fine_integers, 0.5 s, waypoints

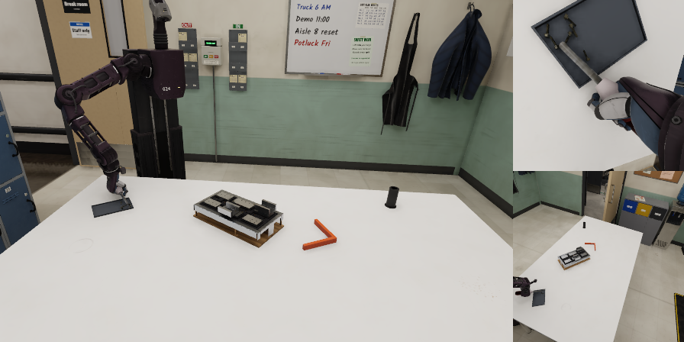R 244 -324 14, -17 72 -67, -8 -69 -72, 0, tips 30 53 86, 16 29 60, 5 27 60, -7 24 57, -18 24 56. Base. Camera 1539 -703 671, -68 61 -41, 66 75 2
24392,-32403,1377,-23238,125,2439,0,3021,5320,8623,1637,2912,6017,455,2748,6019,-722,2389,5711,-1783,2361,5587,0,0,0

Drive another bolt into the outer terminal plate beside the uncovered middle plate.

23836,-32376,3246,-23250,153,2497,0,2878,5515,8527,1754,3875,4585,433,3830,4998,-840,3658,4635,-1808,3446,3590,-60,-12,4
